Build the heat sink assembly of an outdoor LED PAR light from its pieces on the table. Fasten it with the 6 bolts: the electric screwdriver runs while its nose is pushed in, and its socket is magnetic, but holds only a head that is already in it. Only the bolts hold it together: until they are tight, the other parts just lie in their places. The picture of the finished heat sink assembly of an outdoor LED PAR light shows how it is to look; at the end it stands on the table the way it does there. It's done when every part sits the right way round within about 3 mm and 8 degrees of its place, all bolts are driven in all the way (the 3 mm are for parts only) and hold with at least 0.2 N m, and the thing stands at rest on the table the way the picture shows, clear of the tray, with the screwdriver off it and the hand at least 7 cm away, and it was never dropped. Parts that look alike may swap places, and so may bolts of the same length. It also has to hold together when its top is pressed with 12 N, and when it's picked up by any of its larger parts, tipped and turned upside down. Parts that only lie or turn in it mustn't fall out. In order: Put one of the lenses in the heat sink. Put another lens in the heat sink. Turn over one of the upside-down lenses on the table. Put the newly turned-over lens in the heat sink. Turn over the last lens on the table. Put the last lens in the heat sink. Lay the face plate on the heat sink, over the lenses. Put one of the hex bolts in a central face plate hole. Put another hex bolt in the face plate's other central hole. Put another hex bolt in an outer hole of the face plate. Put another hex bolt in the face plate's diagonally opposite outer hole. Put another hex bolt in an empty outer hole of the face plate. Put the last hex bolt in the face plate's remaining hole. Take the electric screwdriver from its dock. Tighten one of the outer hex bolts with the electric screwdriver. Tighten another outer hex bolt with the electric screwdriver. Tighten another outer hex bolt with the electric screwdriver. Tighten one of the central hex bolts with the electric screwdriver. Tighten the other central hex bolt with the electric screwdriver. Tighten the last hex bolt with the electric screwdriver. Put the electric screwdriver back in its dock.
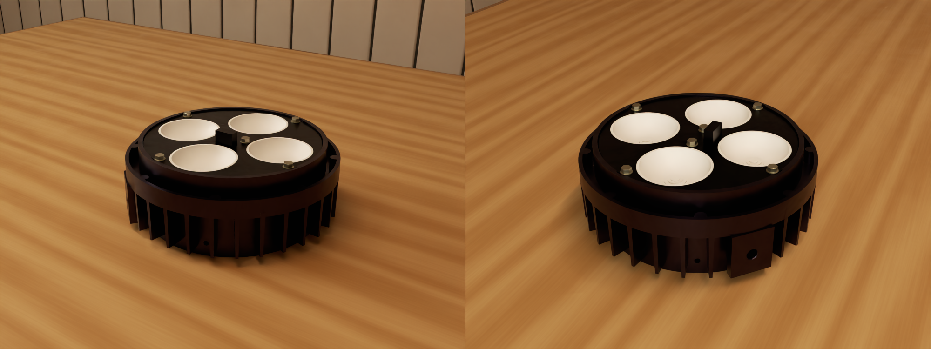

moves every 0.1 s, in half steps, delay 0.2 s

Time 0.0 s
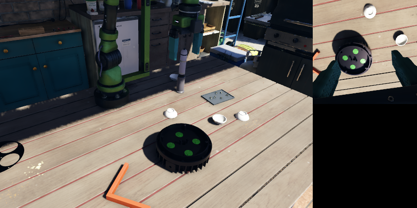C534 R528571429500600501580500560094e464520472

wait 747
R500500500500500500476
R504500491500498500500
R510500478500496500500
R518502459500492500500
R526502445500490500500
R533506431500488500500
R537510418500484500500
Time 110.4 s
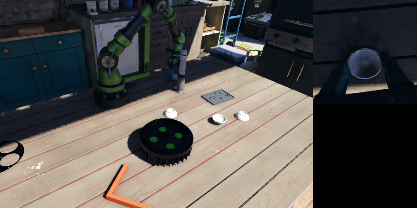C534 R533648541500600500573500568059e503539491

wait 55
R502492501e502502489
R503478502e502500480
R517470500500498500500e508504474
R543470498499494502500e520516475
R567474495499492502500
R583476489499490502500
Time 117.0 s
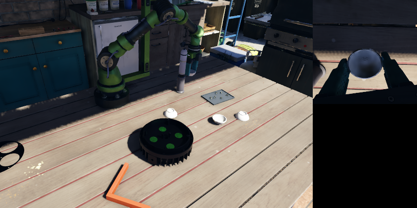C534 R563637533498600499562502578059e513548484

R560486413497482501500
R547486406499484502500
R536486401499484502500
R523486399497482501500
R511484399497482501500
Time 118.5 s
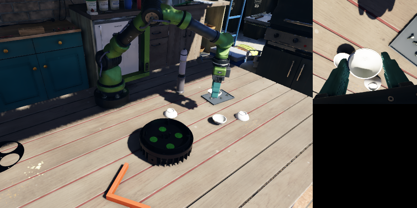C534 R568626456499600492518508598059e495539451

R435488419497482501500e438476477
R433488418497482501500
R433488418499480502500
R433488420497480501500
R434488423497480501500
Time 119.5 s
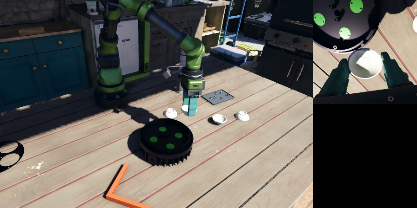C534 R532620411503599488480513597059e466529445

R478514468498492499500
R488520482
R495516494
hold
R500502500
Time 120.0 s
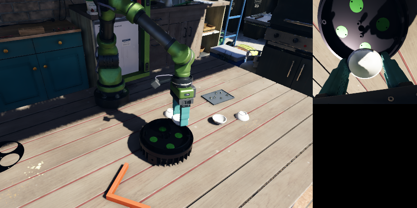C534 R527623404504599487474514596059e464530443

hold
hold
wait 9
R500506500500498500500
R500518500e500508486
R502526501499500502500
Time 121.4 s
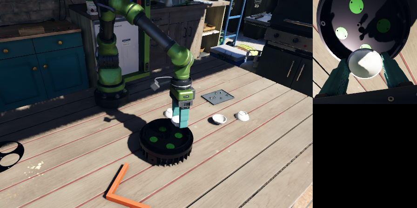C534 R527623404505599487474514596059e464530442

R502526501501500503500
R500518500
R501508498
hold
hold
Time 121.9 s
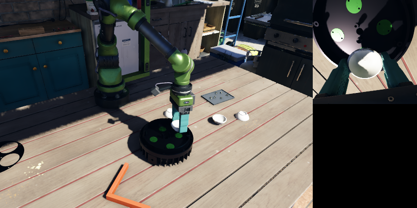C534 R527629404503599487473513595059e465532439

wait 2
R498504499
R498508499
R498510499
R501510498
R501512498
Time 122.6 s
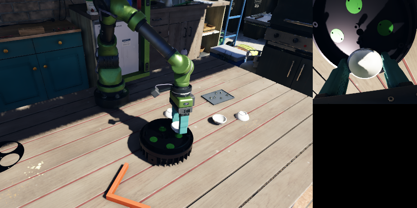C534 R527631403503599487473513595059e465532438

R500510500
R500510500
R500508500
R500506500
R500504500
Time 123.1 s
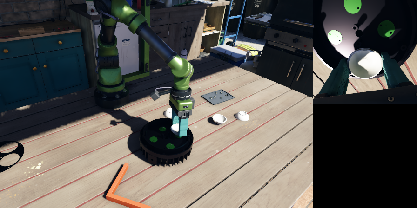C534 R527633403503599487473513595059e466534437

R500504500
R500504500
R500506500
R500506500
R500500500
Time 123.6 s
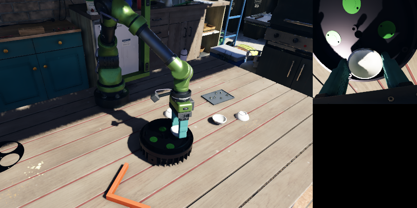C534 R527635403503599487473513595059e467534436

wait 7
R499500497
R501502496
R501502496
R501502496
R501502496504500501500
R501502496509500501500
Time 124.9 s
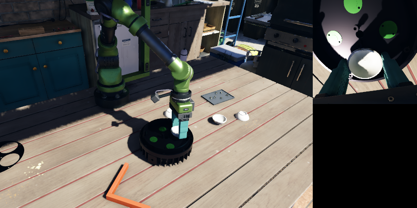C534 R527635402503599488473512596059e467534436

R501502496511500502500
R501502496512500503500
R501504496512500503500
R501504498508500503500
hold
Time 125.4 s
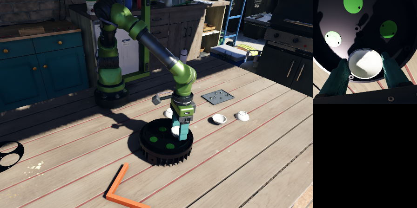C534 R527635402500600499473501596059e467538431

hold
hold
R500502500
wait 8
R500502500500500500515
R500502500500500500506
hold
hold
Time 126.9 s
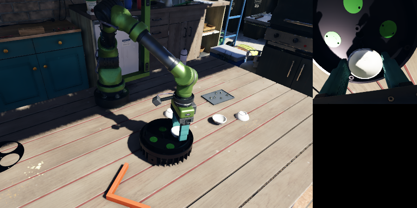C534 R527635402500600500473500596059e467538431

hold
R500500500
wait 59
R500494500
R500480500
R507466505500502500511
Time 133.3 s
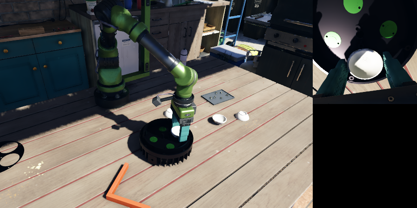C534 R527635402500600500473500596065e467538431

R520460514501510503500
R536466525498518506500
R552478538499526509500
R564490549499532509500
R569498552499534509500
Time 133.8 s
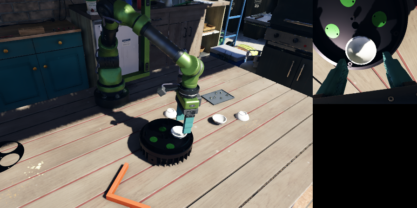C534 R535626408496600500486500599076e473536435

R570500553500534510500
R569500555500536510500
R571500556502536508500
R569502555503534509500e566540509
R569506552503534509500
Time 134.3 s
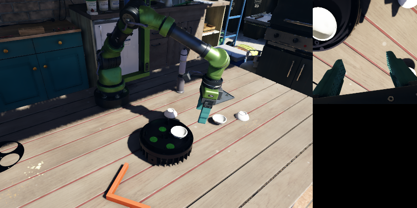C534 R554626423487599503520500598076e491543439

R565510550503532507500
R562514547503530507500
R555518543503526507500
R546524536504522505500
R532532524503516502500
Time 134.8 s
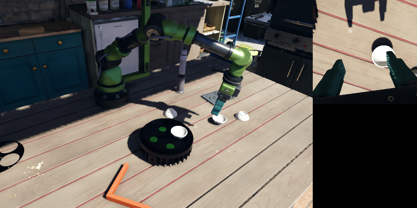C534 R571628435480598510546500589076e509557444

R520534514502508501500
R508530506
R502522501
hold
R500502500
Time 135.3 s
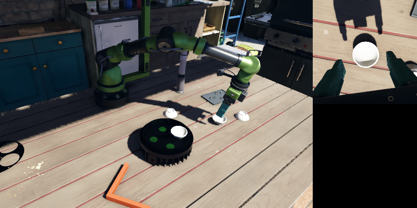C534 R577636440479597514554500584076e514564446

hold
hold
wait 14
R500500500498504499500
R500500500498508496500
R500500500496514495500
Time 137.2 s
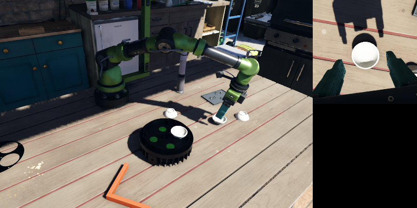C534 R577637440480597514555500583076e514564446

R500500500493522493500
R501500503492528490500
R499502504492530490500e475472490
R499502502490530490500
R497504501490532490500
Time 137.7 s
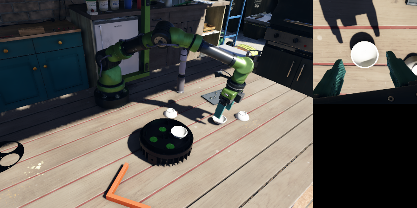C534 R577637441490599511572500570076e509557444

R497508501490532490500
R497514501488530492500
R499524502489524495500
R499536502494514498500
R500538500498506499500
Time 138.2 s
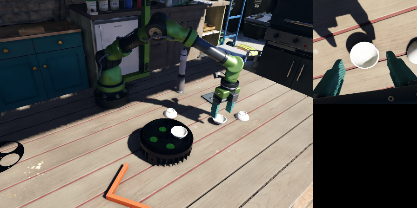C534 R576642441499600501589500546076e506552446

R498530499
R500520500
R500508500
hold
R500500500
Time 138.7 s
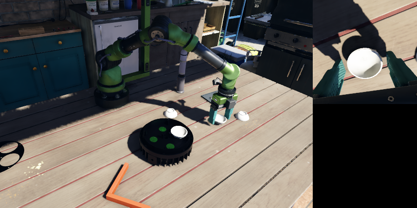C534 R576648441500600501590500545076e507554445

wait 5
R500500500500500500493
hold
hold
hold
R500500500500500500493
hold
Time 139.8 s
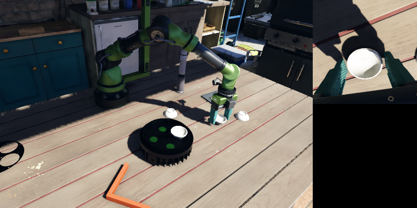C534 R576648441500600501590500545069e507554445

R500500500500500500493
hold
hold
hold
R500500500500500500493
R500500500500500500504
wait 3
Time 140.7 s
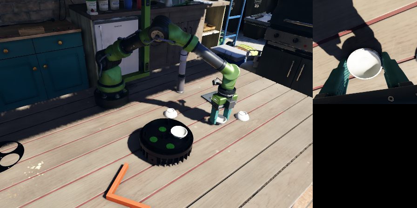C534 R576648441500600501590500545059e507554445

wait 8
R500496500
R500484500
R499468502
R497452501
R494440498
R481430489501502498500
R462430481501504498500
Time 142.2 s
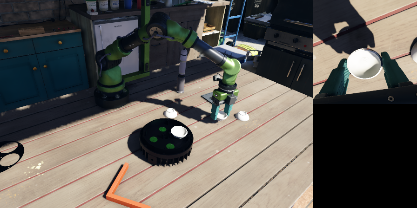C534 R575640441500600501589500545059e504549447

R437448471501506498500e434450491
R418468463502506497500
R413480457503508495500
R413486457503508495500
R412490459502508497500
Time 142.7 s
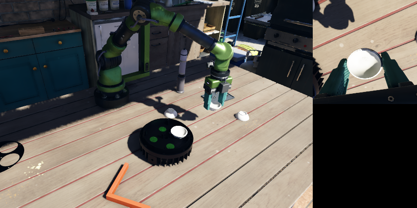C534 R560625434503600502591496540059e486536446

R410492458501506496500
R410494458501506496500
R410496458502508497500
R413500460502508497500
R421502463502506497500
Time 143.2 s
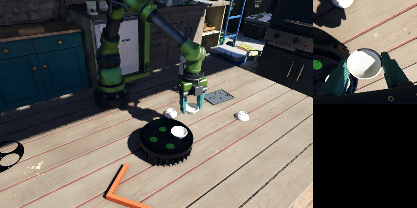C534 R535623422509600503594490534059e468527450

R431504467502506497500
R440508471501506496500
R451512476499504497500
R464514482
R478516490500502500500
